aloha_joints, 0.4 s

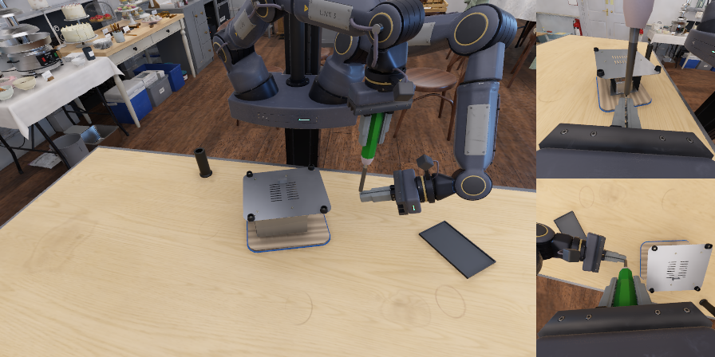R joints -51 75 -1 34 -12 86 31, 461 256 307, 1 -1 -100, 37 -93 1, 27. L joints 42 62 6 76 32 79 35, 461 267 129, 0 -94 -35, -100 0 0, 2. Torso joints 593. Camera 1000 199 657, -71 -25 -66, -26 96 -8
[0.733, 1.079, 0.101, 1.327, 0.565, 1.370, 0.611, 0.02, -0.882, 1.317, -0.014, 0.588, -0.215, 1.509, 0.535, 0.25, 0.593]

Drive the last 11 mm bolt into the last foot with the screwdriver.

[0.733, 1.079, 0.102, 1.327, 0.565, 1.372, 0.611, 0.00, -0.871, 1.316, 0.028, 0.591, -0.248, 1.506, 0.263, 0.00, 0.593]
